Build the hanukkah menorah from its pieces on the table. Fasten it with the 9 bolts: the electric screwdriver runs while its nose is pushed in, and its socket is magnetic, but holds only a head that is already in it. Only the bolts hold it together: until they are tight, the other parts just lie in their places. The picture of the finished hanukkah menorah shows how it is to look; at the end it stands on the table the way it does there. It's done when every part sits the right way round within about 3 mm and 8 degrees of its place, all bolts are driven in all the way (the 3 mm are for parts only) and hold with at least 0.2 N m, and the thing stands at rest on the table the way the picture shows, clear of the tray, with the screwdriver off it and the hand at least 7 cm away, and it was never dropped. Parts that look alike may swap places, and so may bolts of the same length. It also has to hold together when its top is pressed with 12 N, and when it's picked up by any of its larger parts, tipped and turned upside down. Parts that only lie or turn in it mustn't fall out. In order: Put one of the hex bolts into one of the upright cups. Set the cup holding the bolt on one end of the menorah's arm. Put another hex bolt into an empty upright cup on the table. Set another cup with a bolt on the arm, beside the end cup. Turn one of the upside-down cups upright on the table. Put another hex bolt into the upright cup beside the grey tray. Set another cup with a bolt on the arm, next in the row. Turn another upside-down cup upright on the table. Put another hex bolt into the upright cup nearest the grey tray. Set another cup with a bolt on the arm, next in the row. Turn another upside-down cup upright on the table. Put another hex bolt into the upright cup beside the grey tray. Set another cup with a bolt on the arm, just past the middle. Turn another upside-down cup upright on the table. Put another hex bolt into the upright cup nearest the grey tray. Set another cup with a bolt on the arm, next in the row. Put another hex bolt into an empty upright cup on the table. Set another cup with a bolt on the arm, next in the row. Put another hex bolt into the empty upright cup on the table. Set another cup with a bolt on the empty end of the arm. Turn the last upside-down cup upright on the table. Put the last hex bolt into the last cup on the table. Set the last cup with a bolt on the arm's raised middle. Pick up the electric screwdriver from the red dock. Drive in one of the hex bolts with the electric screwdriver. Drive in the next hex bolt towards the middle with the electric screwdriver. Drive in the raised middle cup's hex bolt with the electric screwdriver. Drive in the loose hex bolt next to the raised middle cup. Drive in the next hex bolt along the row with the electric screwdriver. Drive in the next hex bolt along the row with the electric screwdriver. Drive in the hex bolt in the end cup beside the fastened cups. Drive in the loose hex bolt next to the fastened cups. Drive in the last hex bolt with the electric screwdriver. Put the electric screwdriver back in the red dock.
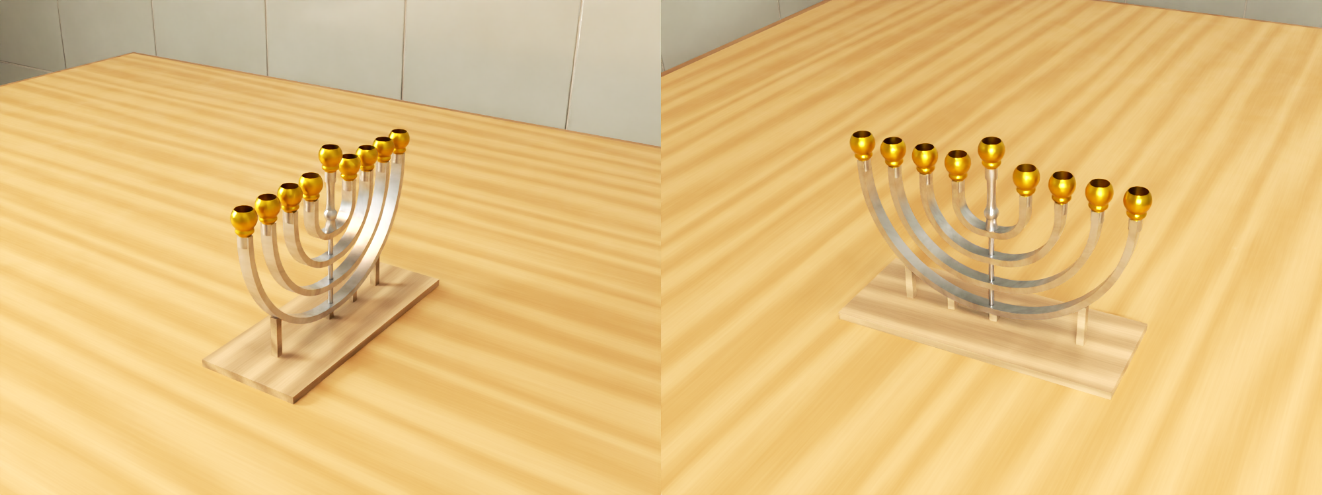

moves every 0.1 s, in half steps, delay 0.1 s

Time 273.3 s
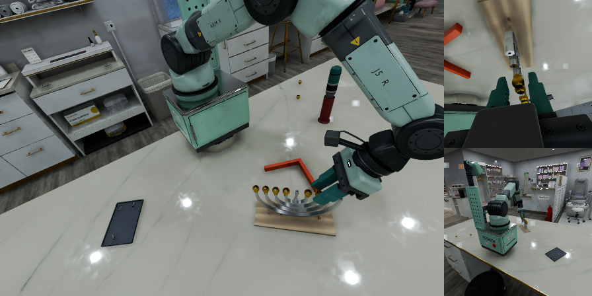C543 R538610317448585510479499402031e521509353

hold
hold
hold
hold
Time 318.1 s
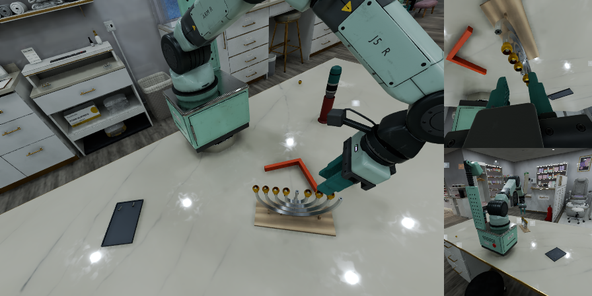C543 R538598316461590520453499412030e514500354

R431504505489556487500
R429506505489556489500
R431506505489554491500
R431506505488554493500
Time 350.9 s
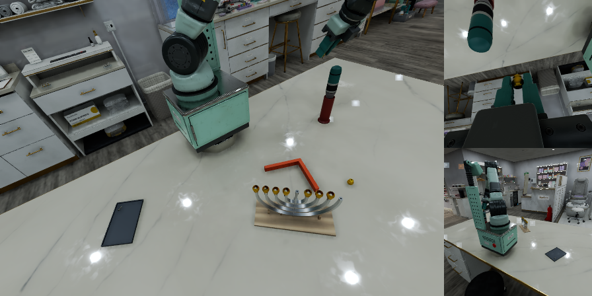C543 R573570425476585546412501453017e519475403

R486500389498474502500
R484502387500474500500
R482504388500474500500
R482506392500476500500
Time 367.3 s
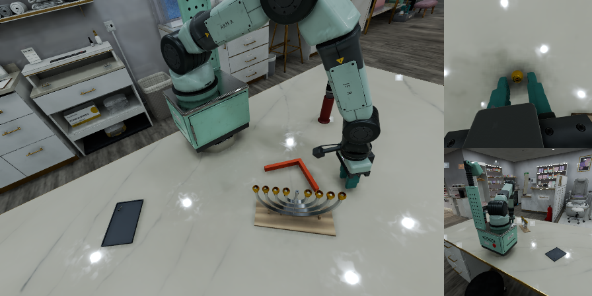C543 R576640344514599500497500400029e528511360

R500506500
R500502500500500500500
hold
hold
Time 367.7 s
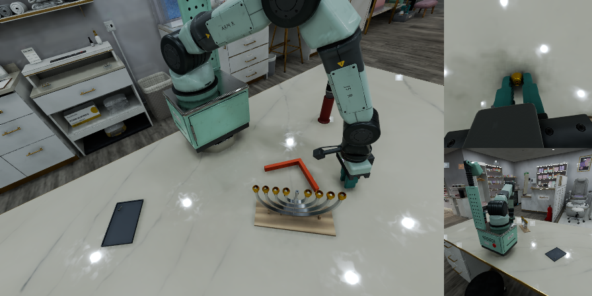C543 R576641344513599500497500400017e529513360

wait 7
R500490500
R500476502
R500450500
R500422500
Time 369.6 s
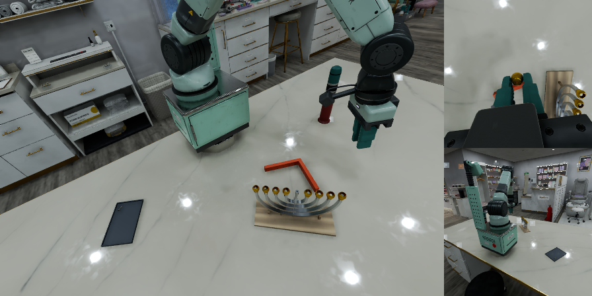C543 R571595343512599499493499400017e511483369

R397474486501520508500
R395484486501522510500
R389486484503522512500
R389486484505520514500
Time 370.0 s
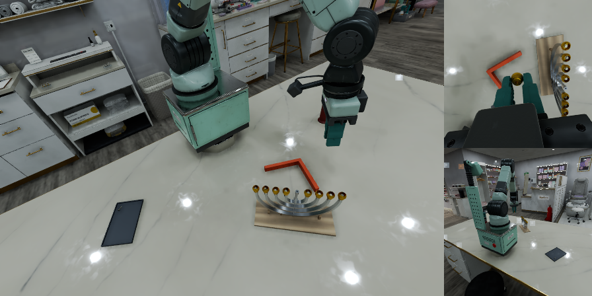C543 R549589340507600498478500402017e499473373

R389488484507522519500
R393490486506522521500
R393494486508522525500
R391498488512520529500
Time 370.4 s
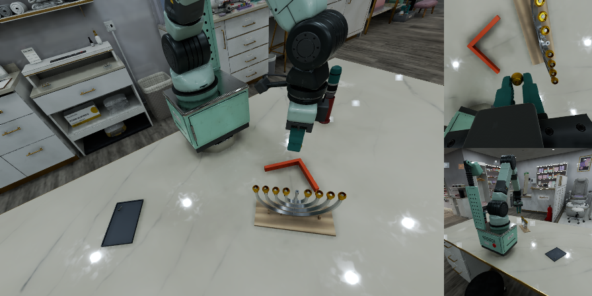C543 R526587337494600503463500407017e491468375

R389500488516520531500
R389500486518520533500
R387502486519522538500
R393502488523522538500
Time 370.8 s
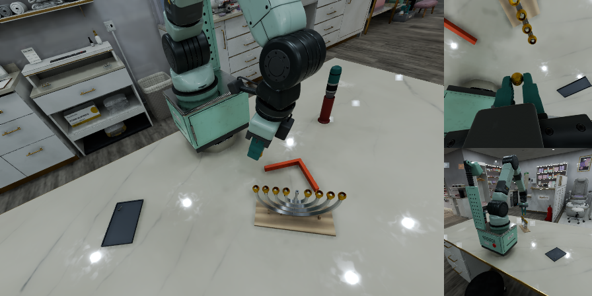C543 R502587334473595517449501414017e489469371

R391504488527522540500
R395508488531520542500
R399512486533518543500
R403514485535518543500
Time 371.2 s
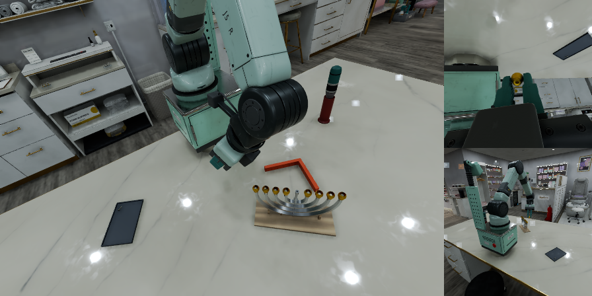C543 R476588332449574544435500424017e491482355

R409520485535518541500
R411530483537518539500
R431556487530512528500
R456586495519508517500
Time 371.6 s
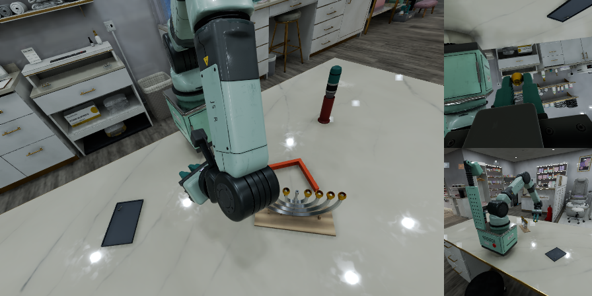C543 R460593329441548565426500432017e492497342

R480604501509502509500
R496610502
R502610500
R500608500
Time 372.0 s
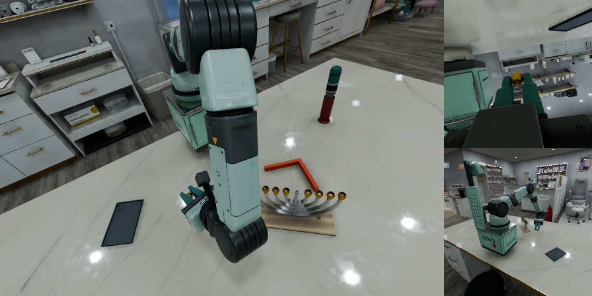C543 R456615329439539569425500434017e492520332

R500600498
R500582498
R500560498
R500540500498500500514
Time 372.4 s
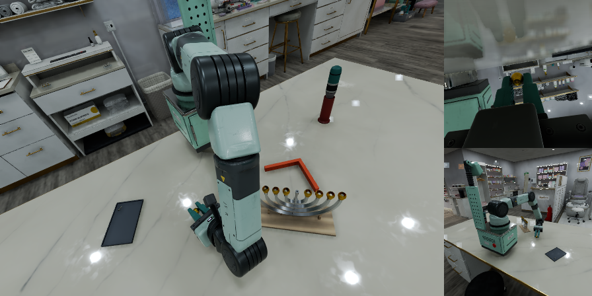C543 R456634328439540569425500434017e492538328

R500520500498500500508
hold
hold
R500500500
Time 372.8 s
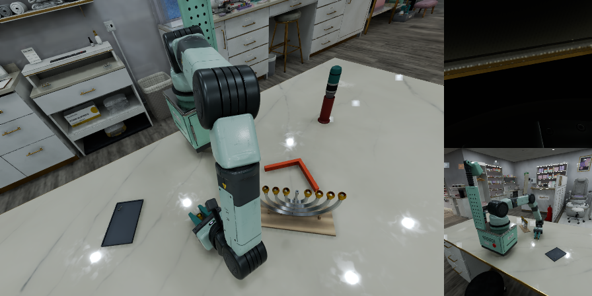C543 R456638328439540568425500434025e492543327

hold
hold
hold
hold
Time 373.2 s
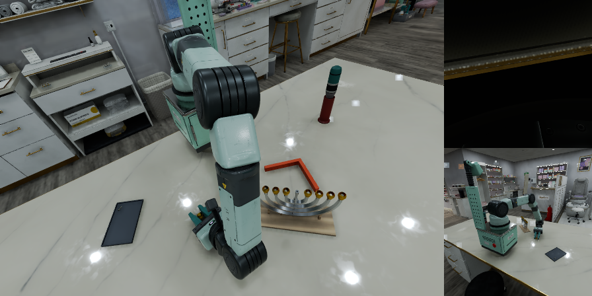C543 R456638328439540568425500434025e492543327

hold
R500500500498500498505
R502498496489500489500
R506496494478500478500
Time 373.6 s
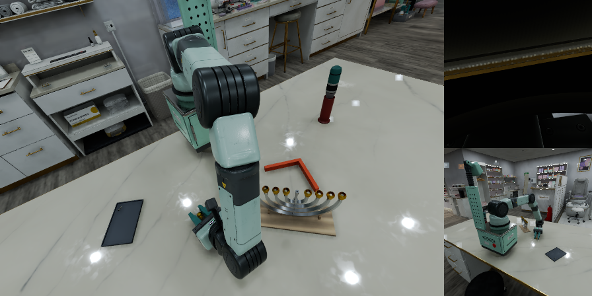C543 R456638328440542568425500434027e492542327

R509494491462500467496
R509494489451502458500
R509492489447502454500
R507494490447500452500
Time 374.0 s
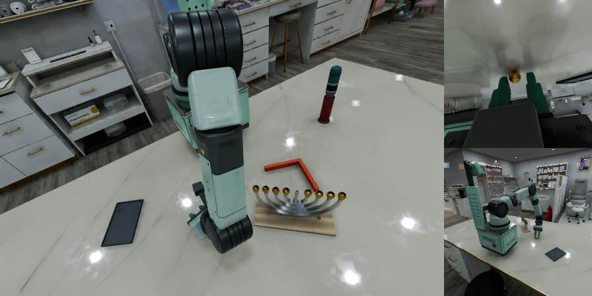C543 R458637326455573551425500434026e487523329

R507496492447500452500
R504496494445500452500
R504494494447500454500
R502492494451500458500
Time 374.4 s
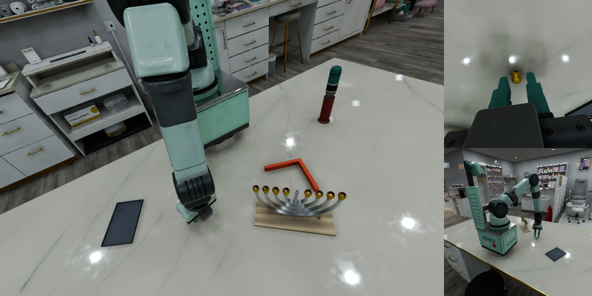C543 R459636325489599513425500434026e467498336

R502494496464500469500
R502496496477500480500
R502498498489500489500
hold
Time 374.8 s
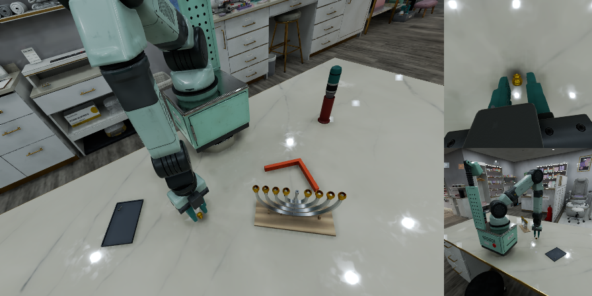C543 R460635324505600494425500434026e455495339

hold
hold
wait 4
R500502500498500498500
R500502500492502493500
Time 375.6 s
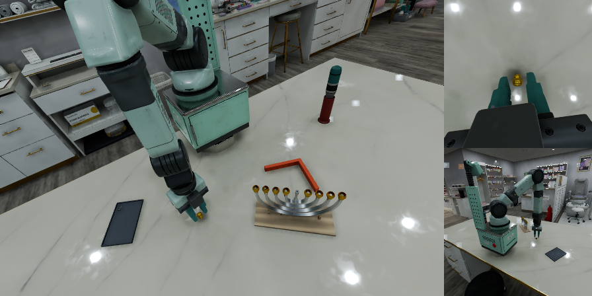C543 R460635324506600494425500434026e454495339

R500500500487504489500
R500500500479504482500
R500502500474504478500
R502502502472506478500
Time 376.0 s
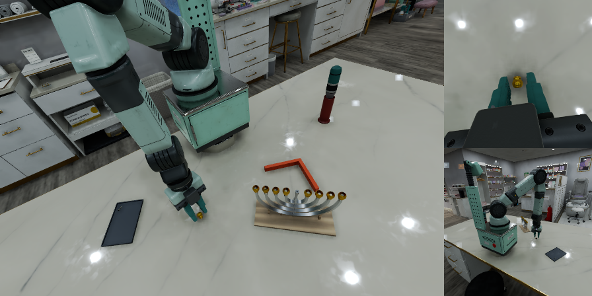C543 R460635324515597482423500436026e446496340

R502500502472506478500
R500500500472506476500
R500500500472506476500
R500500502472506478500
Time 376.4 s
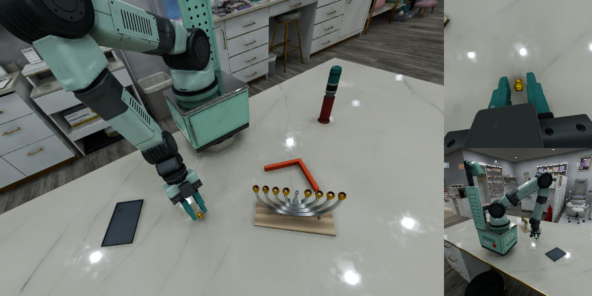C543 R460635324529588462421500439026e430502341

R500500502472506478500
R500502502470506478500
R500504502471506482500
R500508502479504486500
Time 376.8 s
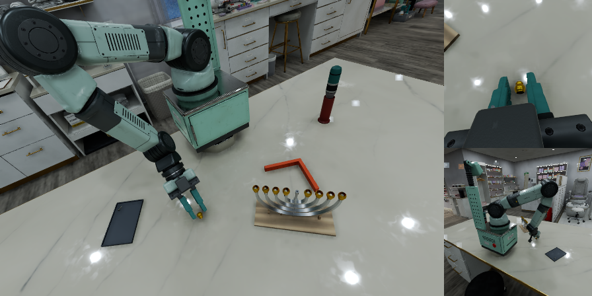C543 R460635325540572443418500443026e413514344

R500512500487502491500
R500516500
R500516500498500498500
hold
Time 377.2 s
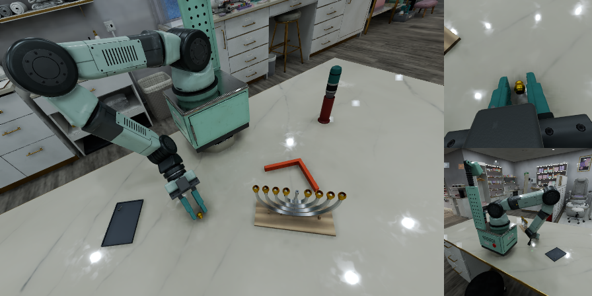C543 R460638325543565437417500444026e406525346

R500504500500500500488
hold
hold
hold
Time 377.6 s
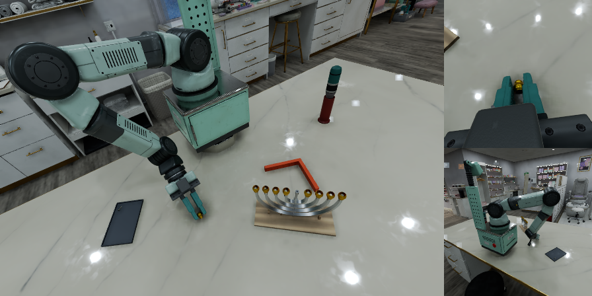C543 R460639325543564437417500444017e406526346

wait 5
Re540492471
R500498500506500502500
R500496500515500509500
R498496500529502520500
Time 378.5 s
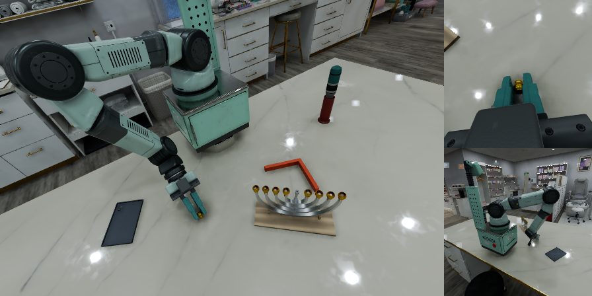C543 R460639325543566438417501444017e412524342

R500494498542500529500
R500494498550500534500
R500496500553500536500
R500500502553500536500
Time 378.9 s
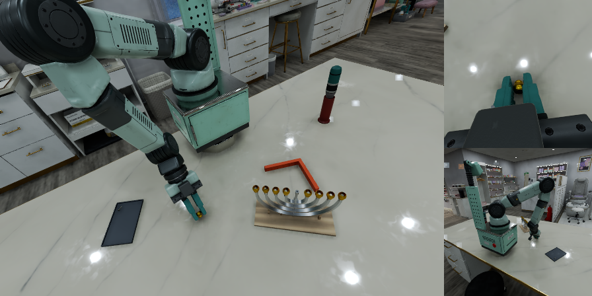C543 R460638325528586458417500444017e430507338

R500502500555500536500
R500504500553500536500
R500504500553500536500
R500504502551500536500
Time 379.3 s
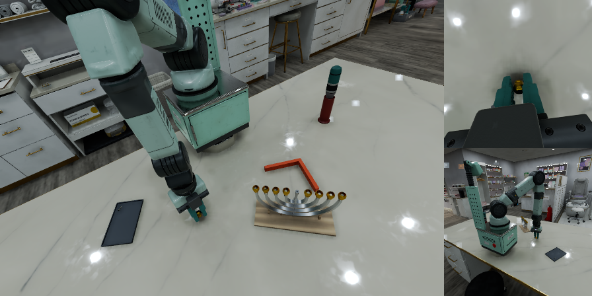C543 R460638325504600495417501444017e456498337

R500504502550500534500
R500506502538500527500
R500508500525500518500
R498508500513500511500
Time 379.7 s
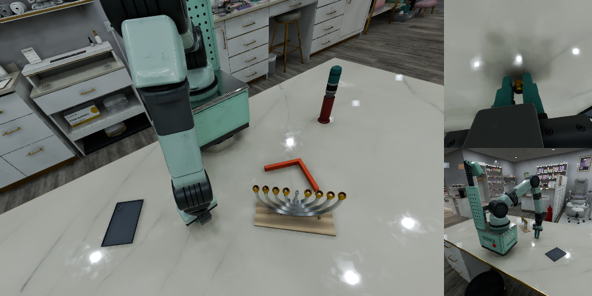C543 R460639325482594528417500445017e473505333

R498504500506500504510
R500502500
hold
hold
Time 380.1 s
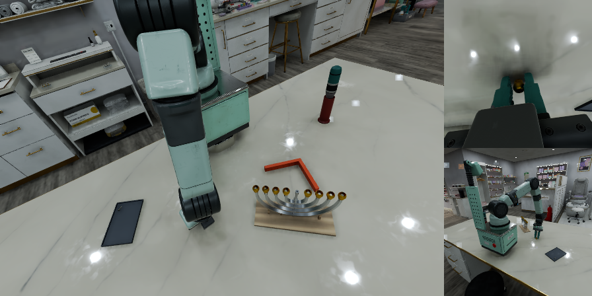C543 R459640325477591534417500445027e475509332

hold
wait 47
R500492498
R502480496
R496464496498492498500
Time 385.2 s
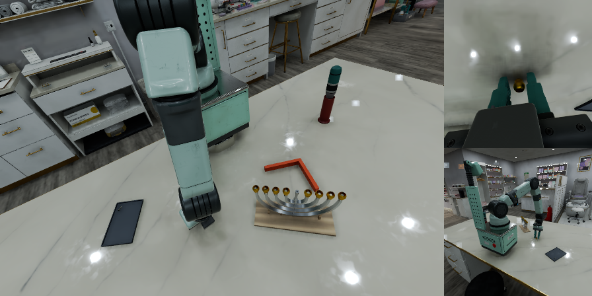C543 R460639325477591533417500445027e475508332

R486452499492480495500
R472456504489468491500
R459472507485458485500
R449486510485452483500
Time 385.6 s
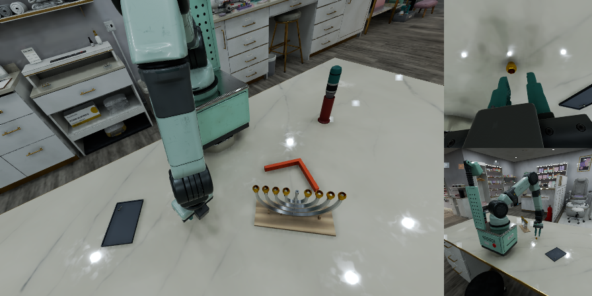C543 R455630325477594524428500431027e473499337

R449490510487448483484
R447488512489446483500
R447486514491446485500
R447488514495446486500
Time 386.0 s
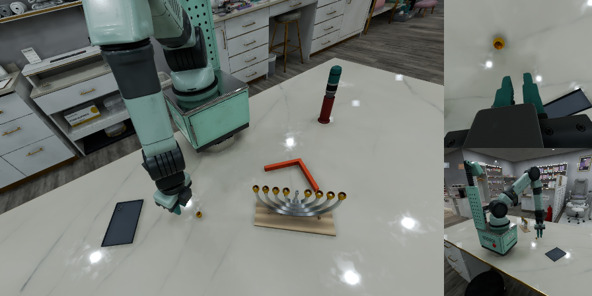C543 R444628328484598508459500409011e462491341

R445490514497446488500
R439490515499446490500
R441490514499446490500
R437490513501446492500
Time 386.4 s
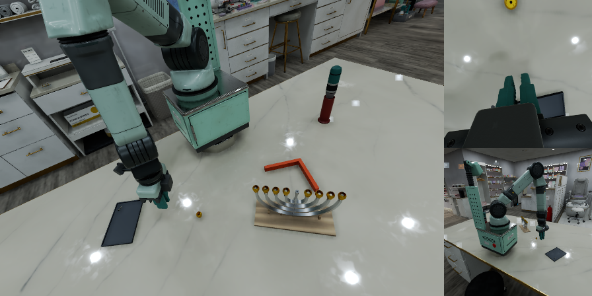C543 R433626331491600500498500400011e446488346

R439492513501444492500
R439492513503444492500
R437492513503444492500
R439490509503444492500
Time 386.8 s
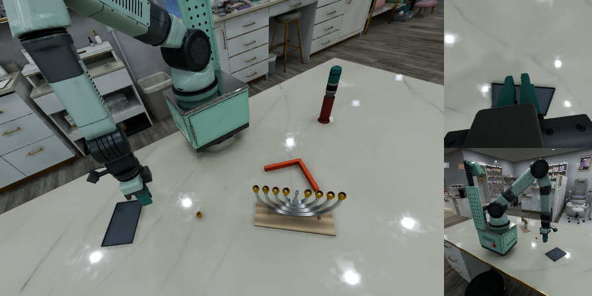C543 R418624334498600499542500409011e417488361

R439488511505444492500
R439490511504444494500
R435492513504444494500
R435492513504444496500
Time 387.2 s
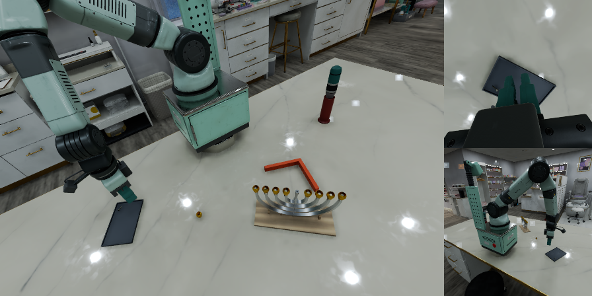C543 R407622336502600502572500430011e403491373

R437490513504444496500
R439490511504446496500
R445492508504454498500
R458494505504464500500
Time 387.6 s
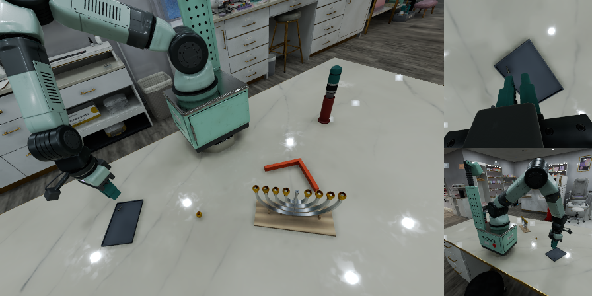C543 R393620338503600506593500463011e392496385

R472498504502476500500
R484500503502488500500
R494500502500496500500
hold
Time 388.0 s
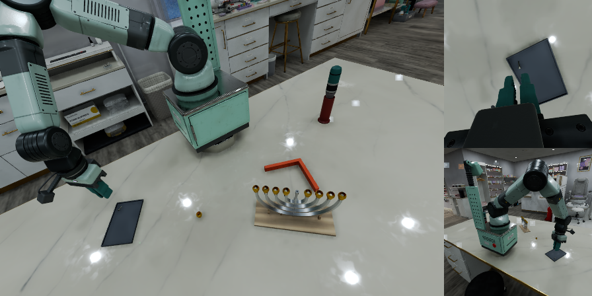C543 R388619339502600509597500478011e389499388

R500500500500500500500
hold
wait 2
R504504502e492510505
R508514505502498498500e481524511
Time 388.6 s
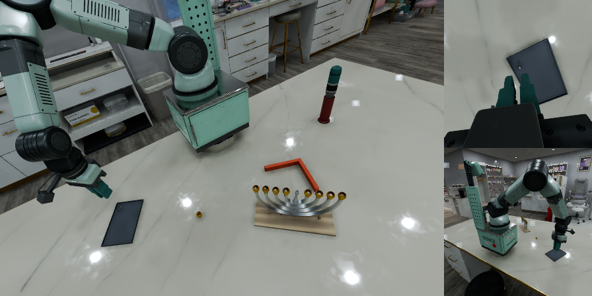C543 R388619339502600508598500478011e389499388

R511524509506494494500e471542514
R515532509506492494500e462560519
R515536509506494494500e456576529
R512536505504496496500e455588537
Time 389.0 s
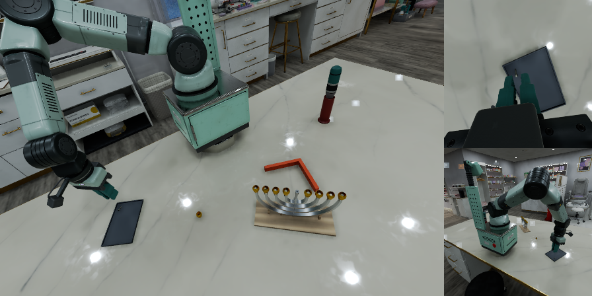C543 R391625341505599513598497482011e381511393

R504534500500498500500e459594543
R496528496498500502500e465596545
R491520491496504504500e473588544
R485516491494506506500e481580543
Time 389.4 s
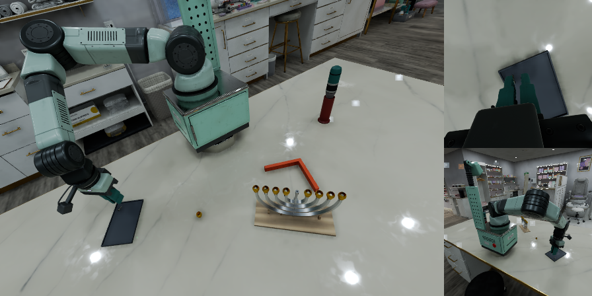C543 R391631340505599512598497483011e375526399

R484510493494506506500e487564535
R488506495496506504500e492544523
R492502497
R498500498500502502500
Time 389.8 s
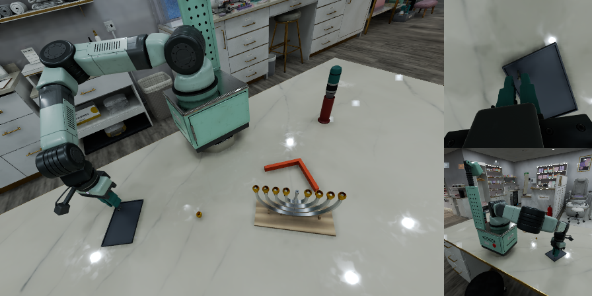C543 R388633339502600508598500478011e372540407

R500500500
hold
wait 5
R500502500506500498500
R500504502514500495500
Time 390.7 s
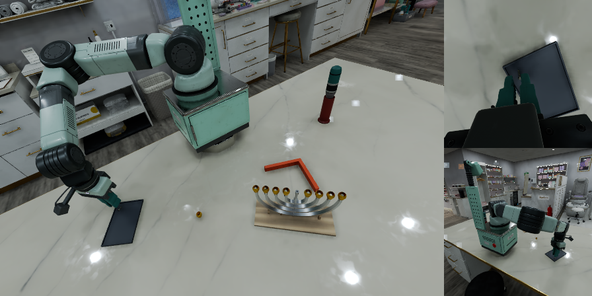C543 R388633339501600508597500478011e372540407

R502506502525500494500
R502506502531500492500
R502506500535500493500
R500506500535500493500
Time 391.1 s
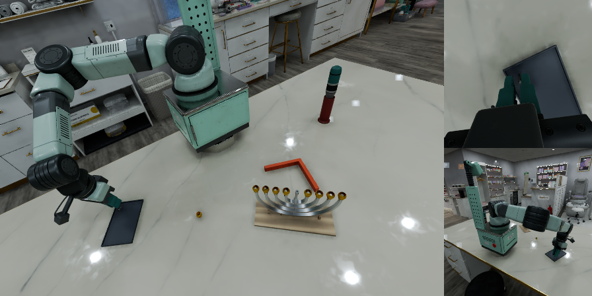C543 R388634339506597524597500478011e373541398

R502506500535500493500
R502506500535502493500
R502508500535502493500
R500508500535500493500
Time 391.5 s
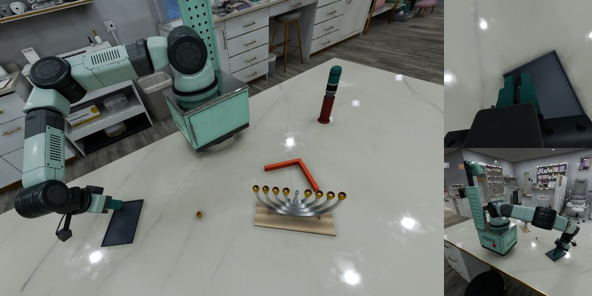C543 R388635340511587548597500477011e377545383

R502510500529500492500
R502512500523500494500
R500512500516500497500
R500512500510500499500
